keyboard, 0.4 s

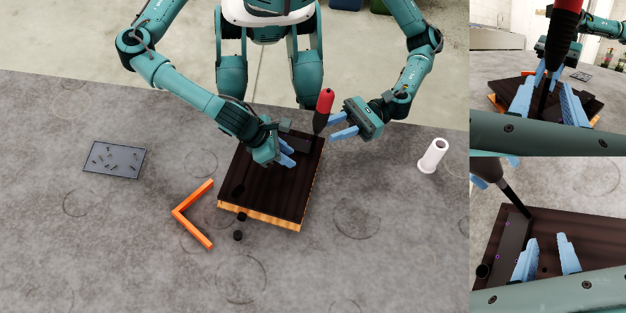R 137 980 628, 66 75 2, 6 -3 -100, 27. L 234 937 677, -90 -7 -44, -44 6 90, 36. Base. Camera 1830, 0 84 54, 100 0 0

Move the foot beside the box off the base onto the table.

R> a10 r26 w83 k7 q17 j10 z7
